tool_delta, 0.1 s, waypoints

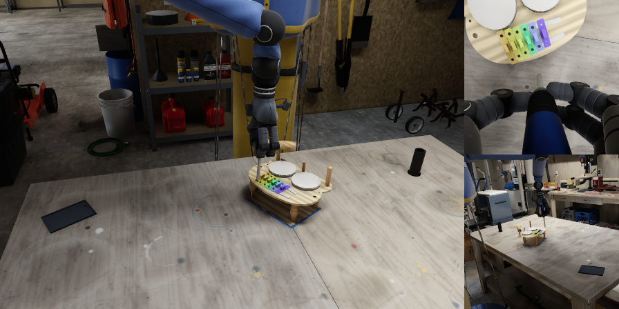R 82 555 978, -3 100 -6, 31 -5 -95, 11, tips 0 -20 157, 15 14 159, -15 14 159. Base. Camera 793, 0 50 87, 100 0 0

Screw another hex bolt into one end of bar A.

R550512501500502493490t500515492i500488494m500487492 B500500501
